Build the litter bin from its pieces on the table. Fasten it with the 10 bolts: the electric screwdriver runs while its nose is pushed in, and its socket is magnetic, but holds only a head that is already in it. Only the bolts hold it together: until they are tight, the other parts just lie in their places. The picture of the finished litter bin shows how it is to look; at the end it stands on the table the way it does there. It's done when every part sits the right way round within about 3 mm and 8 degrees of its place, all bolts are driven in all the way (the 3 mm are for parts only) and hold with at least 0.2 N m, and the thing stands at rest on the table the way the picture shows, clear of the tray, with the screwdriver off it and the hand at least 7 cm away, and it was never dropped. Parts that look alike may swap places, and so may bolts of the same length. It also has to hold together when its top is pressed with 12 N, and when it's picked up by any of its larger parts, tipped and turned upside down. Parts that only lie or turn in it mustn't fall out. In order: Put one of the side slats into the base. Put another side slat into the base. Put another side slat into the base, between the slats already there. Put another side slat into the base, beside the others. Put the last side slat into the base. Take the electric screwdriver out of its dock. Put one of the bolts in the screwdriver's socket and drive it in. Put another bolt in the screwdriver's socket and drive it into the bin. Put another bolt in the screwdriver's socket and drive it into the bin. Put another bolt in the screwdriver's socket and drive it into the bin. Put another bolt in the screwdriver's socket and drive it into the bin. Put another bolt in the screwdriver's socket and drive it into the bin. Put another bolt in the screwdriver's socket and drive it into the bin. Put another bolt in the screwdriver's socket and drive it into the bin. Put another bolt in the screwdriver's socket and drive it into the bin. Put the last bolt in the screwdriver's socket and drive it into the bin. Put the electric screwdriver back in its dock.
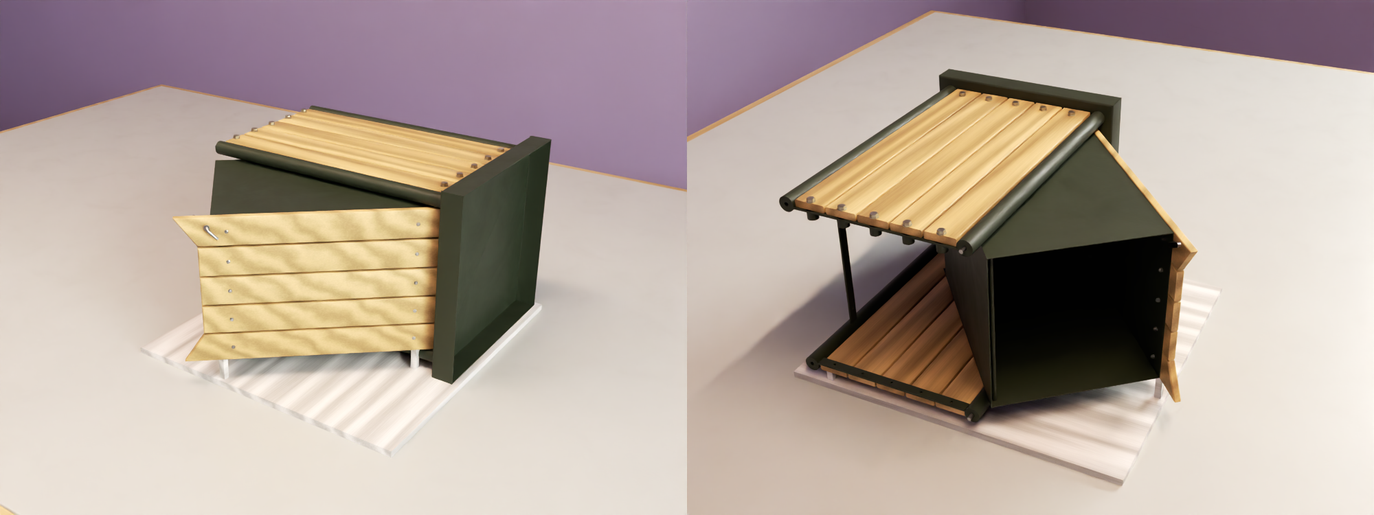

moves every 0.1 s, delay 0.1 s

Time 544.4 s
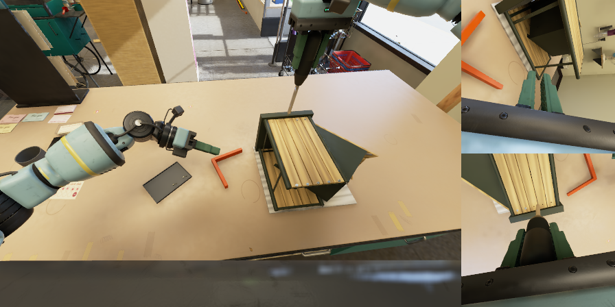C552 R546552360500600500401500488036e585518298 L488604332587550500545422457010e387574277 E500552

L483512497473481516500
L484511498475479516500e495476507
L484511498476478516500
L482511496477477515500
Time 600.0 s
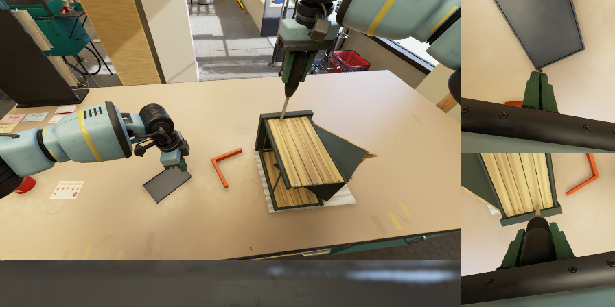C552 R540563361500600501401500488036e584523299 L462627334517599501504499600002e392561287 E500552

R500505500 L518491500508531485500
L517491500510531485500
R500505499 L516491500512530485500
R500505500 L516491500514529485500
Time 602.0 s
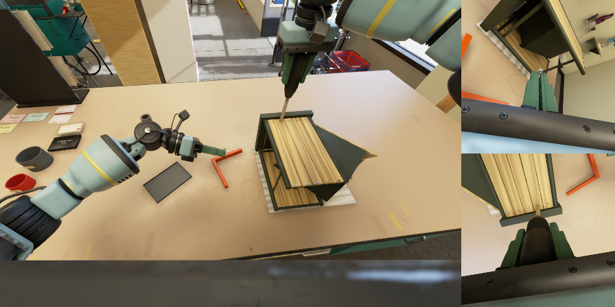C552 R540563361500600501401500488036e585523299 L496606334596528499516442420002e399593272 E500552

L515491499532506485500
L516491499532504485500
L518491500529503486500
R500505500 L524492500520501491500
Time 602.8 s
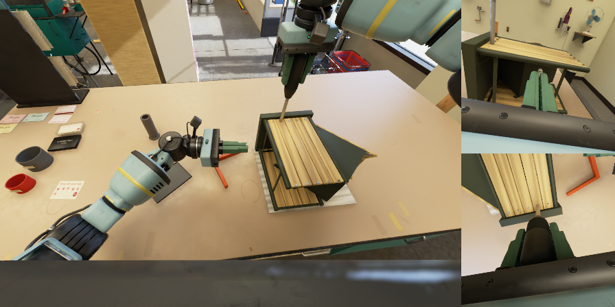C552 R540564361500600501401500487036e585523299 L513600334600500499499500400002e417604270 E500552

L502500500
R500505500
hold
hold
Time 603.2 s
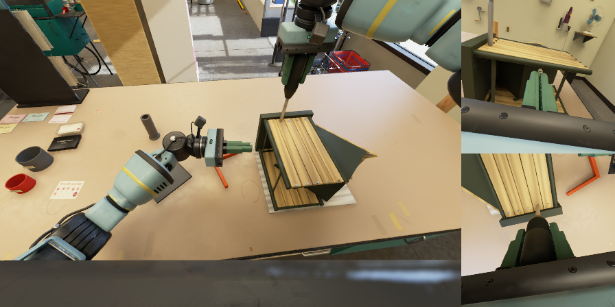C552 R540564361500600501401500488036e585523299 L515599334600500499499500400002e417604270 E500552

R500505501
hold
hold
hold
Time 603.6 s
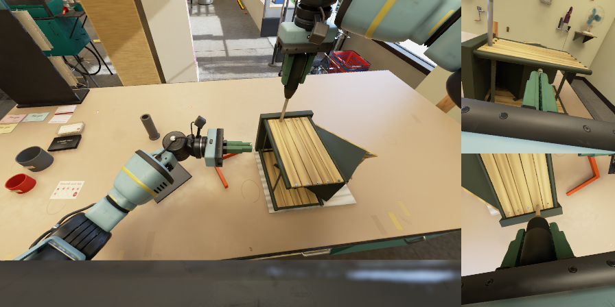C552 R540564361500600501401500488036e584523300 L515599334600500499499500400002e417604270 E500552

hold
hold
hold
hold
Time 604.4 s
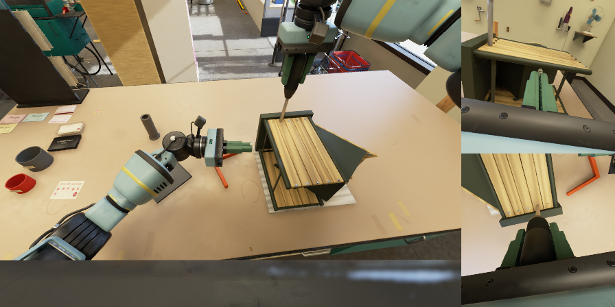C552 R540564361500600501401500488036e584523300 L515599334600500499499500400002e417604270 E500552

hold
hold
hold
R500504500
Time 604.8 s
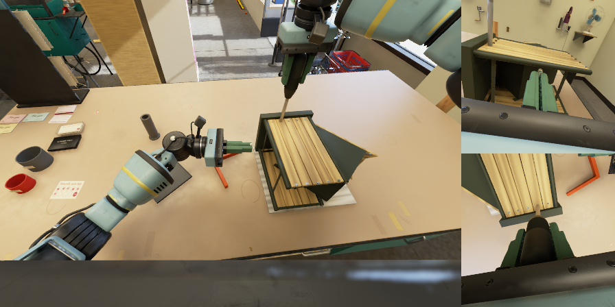C552 R540564361500600501401500488036e584523300 L515599334600500499499500400002e417604270 E500552

R500501500
R500498501
R500495501
R499490500
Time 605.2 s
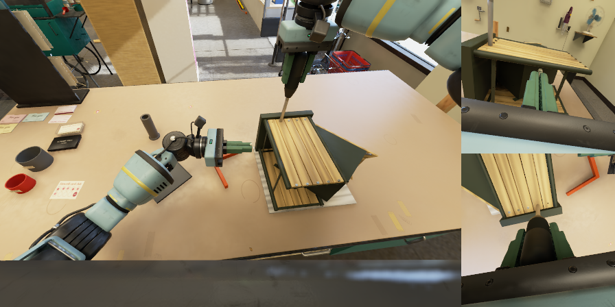C552 R540563361500600501401500488036e584523299 L515599334600500499499500400002e417604270 E500552

R499482500
R496478496
R490478489
R482482482 L500501500
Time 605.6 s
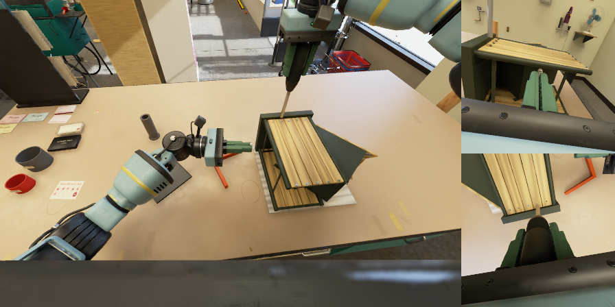C552 R540557361500600501401500488036e583520299 L515599334600500499499500400002e417604270 E500552

R473490475e500492498
R468497470
R468499467
R470499467e499496499
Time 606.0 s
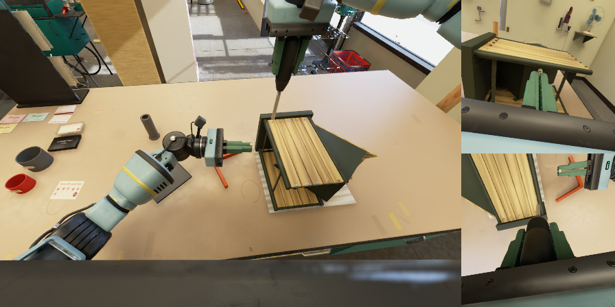C552 R527552349500600501401500488036e583517298 L515600334600500499499500400002e417604270 E500552

R471498469 Le498499502
R475497474
R482498483
R489496491
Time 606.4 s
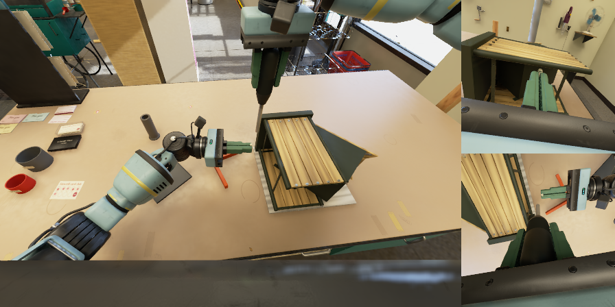C552 R516552336500600501401500488036e580515298 L515600333600500499499500400002e417603270 E500552

hold
hold
R500499500
hold
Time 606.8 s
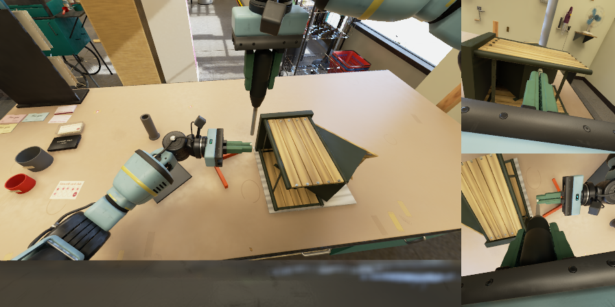C552 R514551335500600501401500488036e580516298 L515599334600500499499500400002e417603270 E500552

hold
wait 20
L500498500500500500508
L499493501
L498488502
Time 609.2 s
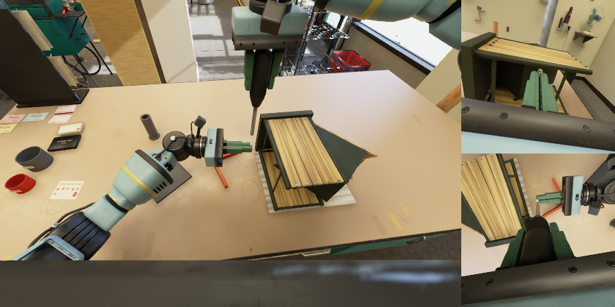C552 R514551335500600501401500488036e580516298 L515599334600500499499500400002e416603271 E500552

L499484503
L500484502
L500488501
L500492500
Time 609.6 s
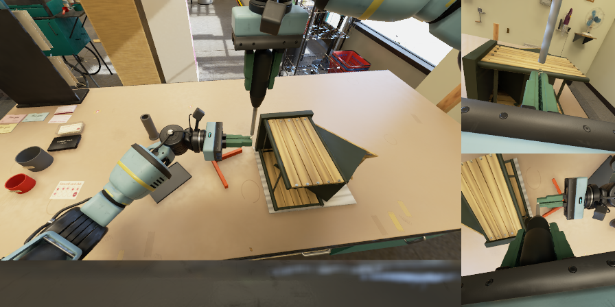C552 R514551335500600501401500488036e580516298 L514592335600500499499500400002e415601273 E500552

L500493500
L500494500
L500492500
L500493501500500499508
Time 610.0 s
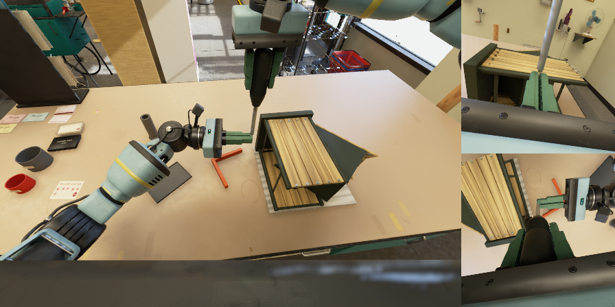C552 R514551335499600501401500488036e580515298 L514590335600501499499500400003e414600274 E500552

L500495501
hold
L500497500
hold
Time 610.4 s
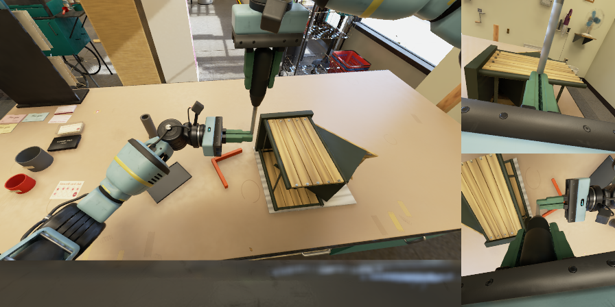C552 R514551335499600501401499488036e580515298 L514589335600500499499500400002e414599274 E500552

hold
hold
L500498500
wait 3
L500499500
L500500500
L500501500
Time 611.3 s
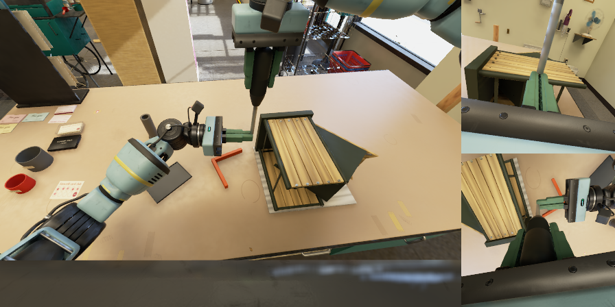C552 R514551335499600501401499488036e580515298 L514589335600500499499500400002e414599274 E500552

L500501500
L500501500
hold
hold
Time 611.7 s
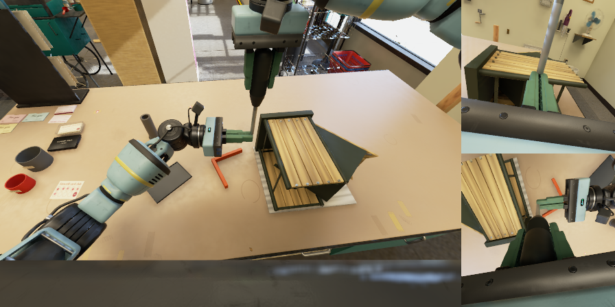C552 R514551335499600501401500488036e580515298 L514590335600500499499500400002e415600274 E500552

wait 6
L500500500500500500514
L500500500500500500508
L500501500
hold
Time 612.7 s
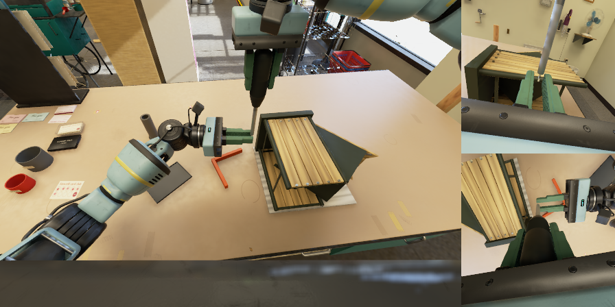C552 R514551335500600501401500488036e580516298 L514590335600500499499500400010e415600274 E500552

L499501499
L494502499
L487504500
R503499503 L475506499501500501500
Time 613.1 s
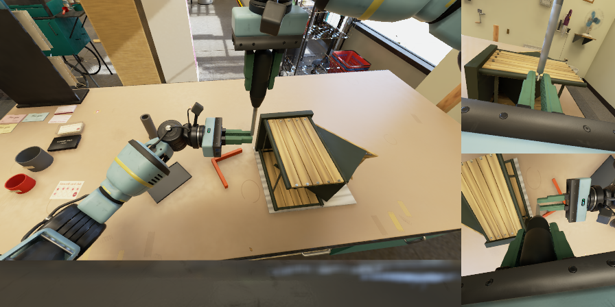C552 R514551335500600501401500488036e580516298 L513590335600500499499500400010e414600273 E500552

R508499508 L464507497502500503508
R514499517 L456504492506501512500
R519499526e501499499 L453499487510502522514
R523501531 L454496484513503527500e449461500
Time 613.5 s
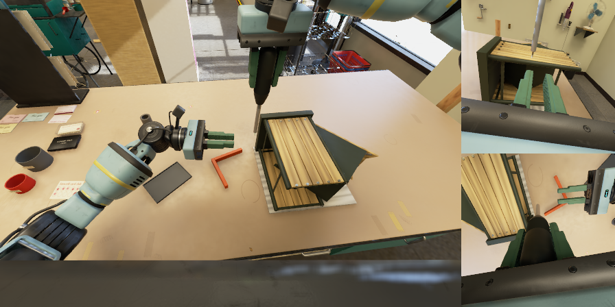C552 R517551339500600501401500488036e580516298 L499592333600508499499504400018e403598270 E500552

R526502532e500502501 L455494484513504528507
R527508531 L455499483511506529500
R523493529 L454484488513507528507
R518501522 L454492485511508528500
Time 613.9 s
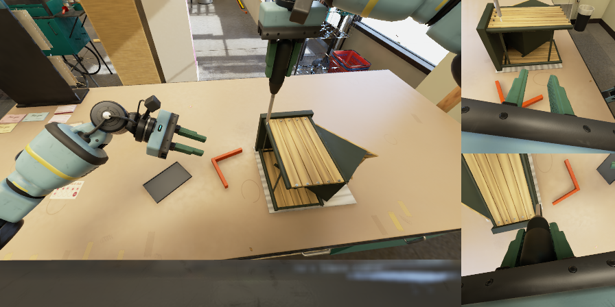C552 R529553354499600500401499488036e579518299 L476590326585553499485522404038e380576269 E500552

R512500516 L453491486510509528506
R505499508 L451490486509511529500
R501499502 L449490485508512529507
L448489485506512528500
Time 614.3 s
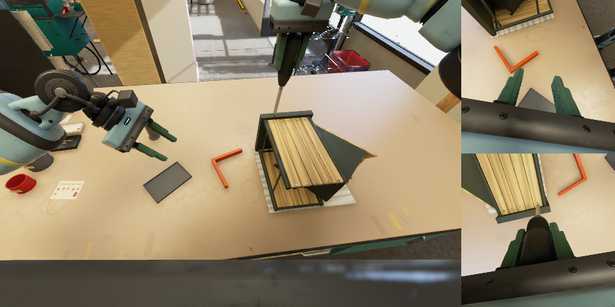C552 R534553360500600500401500488036e577518300 L457586320559580499465525410045e374565268 E500552

R500498500 L448487485505512528506
L450486486504513527500
L454487487502513526500e493474498
L465490490501510520500e493474497
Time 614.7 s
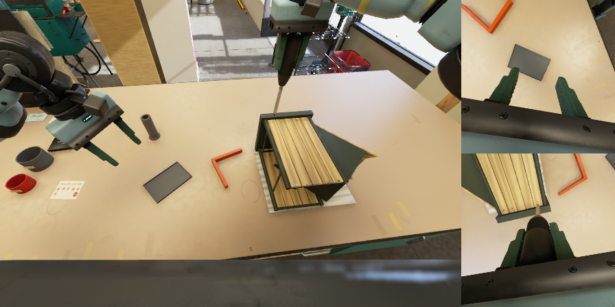C552 R534553360500600501401500488036e577518300 L435581314522598500442513420058e369555266 E500552

L477493494500506513500e495480497
L488496497500503507500
L496498499500501503505
hold
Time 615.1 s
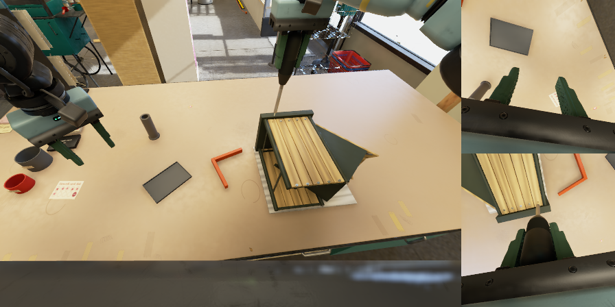C552 R534552360500600501401500488036e577518299 L424577311500600499432499426058e367545264 E500552

hold
L501500499500500500497
hold
L500500500
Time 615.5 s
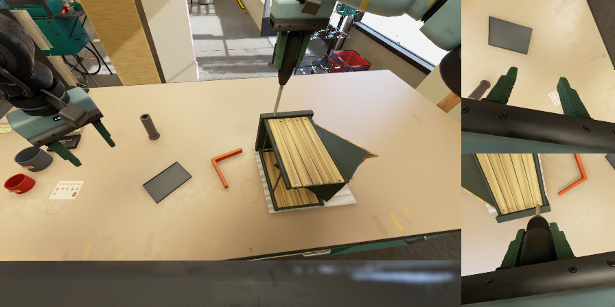C552 R534553360500600501401500488036e577518299 L424577310499600499432499426060e367545264 E500552

hold
hold
hold
hold
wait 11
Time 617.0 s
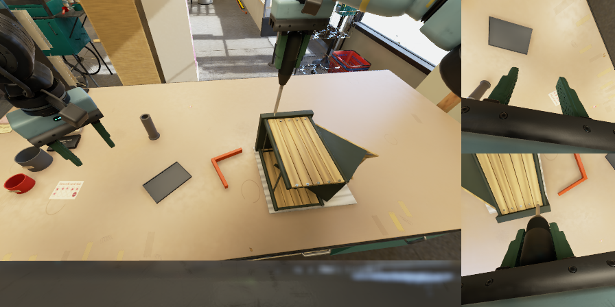C552 R534553360500600501401500488036e577518299 L424577310499600499432499426060e367546264 E500552

hold
R500500500
R499504500e501499500
R499508501
R500509500
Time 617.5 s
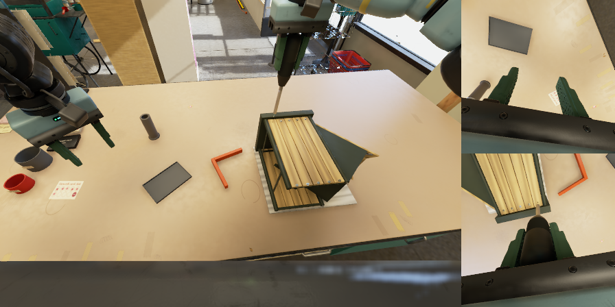C552 R533554360500600501401500488036e577518299 L424577310499600499432499426060e367545264 E500552

R501510500
R501508500
R499505500
R498502499
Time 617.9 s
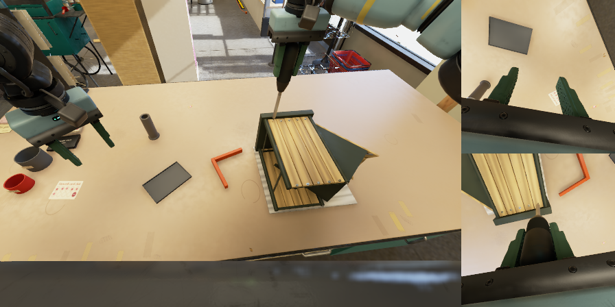C552 R534558360500600501401500488036e579520300 L424576310499600499432499426060e367545264 E500552

R498501498
R500500498
R502500498
R503500500
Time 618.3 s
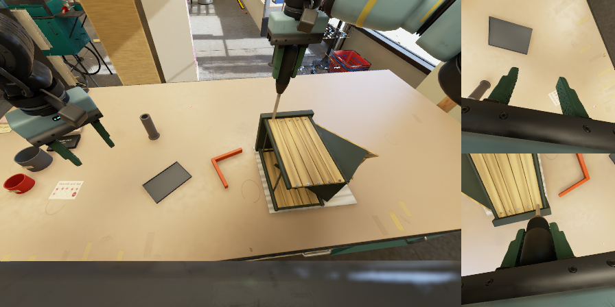C552 R533559360500600501401500488036e579520300 L424576310499600499432499426060e367545264 E500552

hold
R500501502
R498501502
R497501500
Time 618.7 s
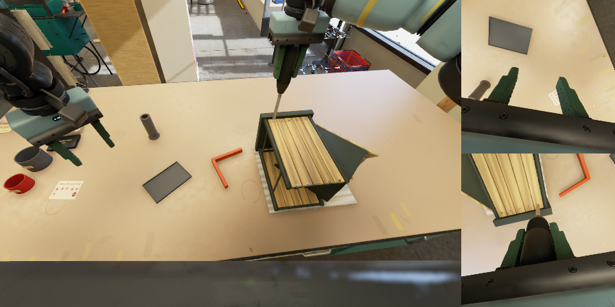C552 R534559360500600500401500488036e579521300 L424576310499600499432499426060e367545264 E500552

hold
R500499498
R500499498
R501499500
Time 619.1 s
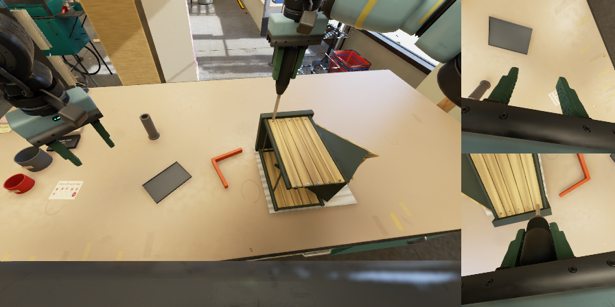C552 R533560360500600501401500488036e580521300 L424576310499600499432499426060e367545264 E500552

R501500502
hold
R499499501
R499499500
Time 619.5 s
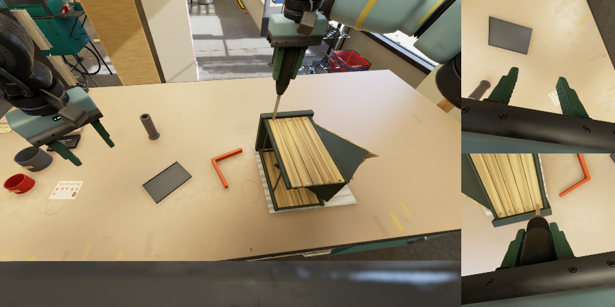C552 R533560360500600500401500488036e579521300 L424576310499600499432499426060e367545264 E500552

R499499499
R500500499
R501500500
hold
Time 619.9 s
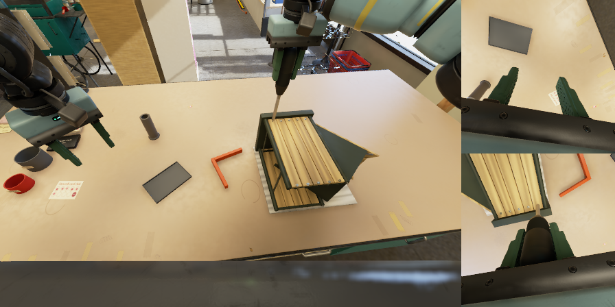C552 R533560360500600501401500488036e579521300 L424576310499600499432499426060e367545264 E500552

hold
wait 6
R500500500
R501502500
R501504500
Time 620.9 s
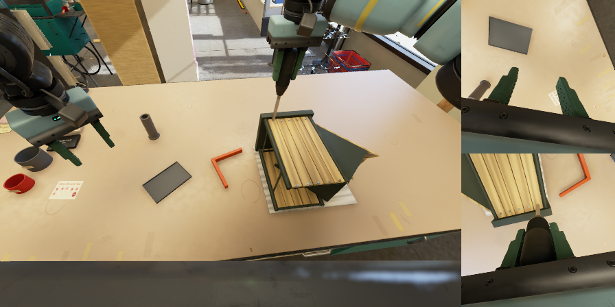C552 R534561360500600500401500488036e580522300 L424576310499600499432499426060e367545264 E500552

R501504500
R500505500
R500505500
hold
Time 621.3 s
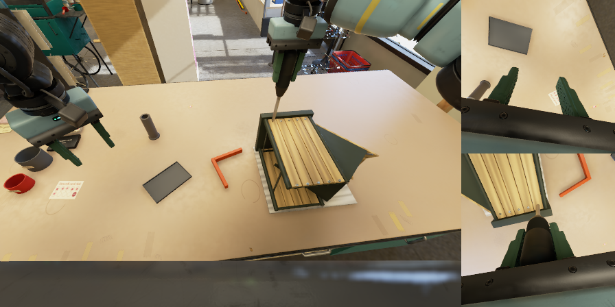C552 R534561360499600501401499488036e580522300 L424576310499600499432499426060e367545264 E500552

R500504500
R500504500
hold
R500505500
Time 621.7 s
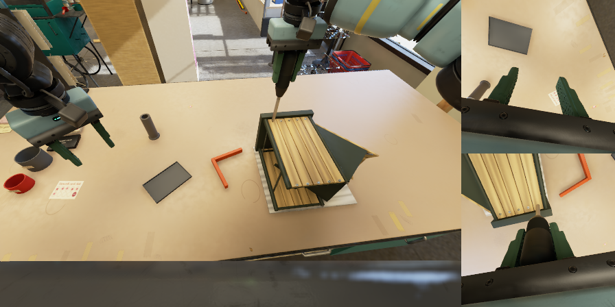C552 R534562360500600501401500488036e580522300 L424576310499600499432499426060e367545264 E500552

hold
hold
hold
R499504500
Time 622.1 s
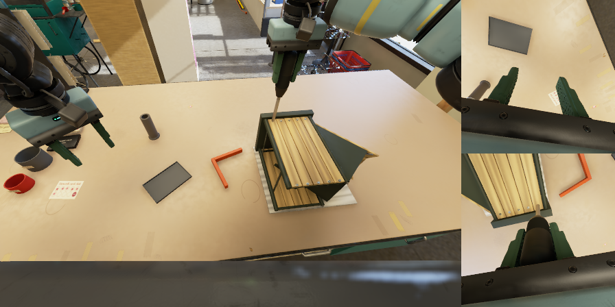C552 R534562360500600501401500488036e580522300 L424576310499600499432499426060e367545264 E500552

hold
hold
R499505500
hold
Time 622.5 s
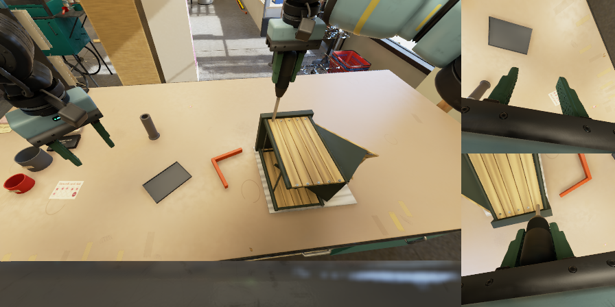C552 R533562360500600501401500488036e580522300 L424576310499600499432499426060e367545264 E500552

hold
hold
hold
R500504500
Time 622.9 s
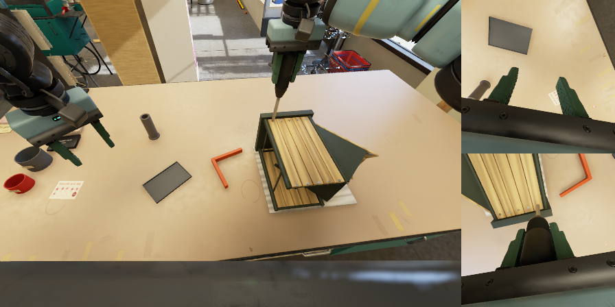C552 R533562360500600501401500488036e580522300 L424576310499600499432499426060e367545264 E500552

hold
hold
R500505500
hold
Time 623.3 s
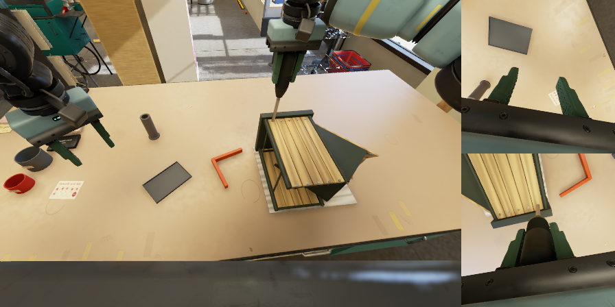C552 R533562360500600501401500488036e580522300 L424576310499600499432499426060e367545264 E500552

hold
hold
hold
R499504501
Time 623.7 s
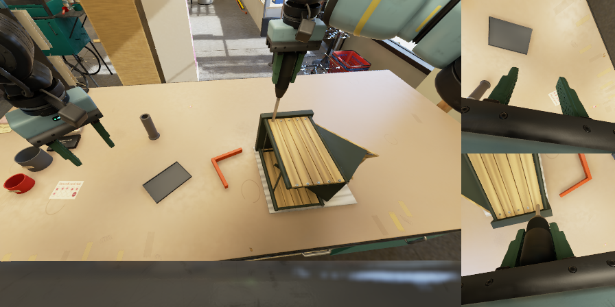C552 R534562360500600501401500488036e580523300 L424576310499600499432499426060e367545264 E500552

hold
hold
R500505500
hold
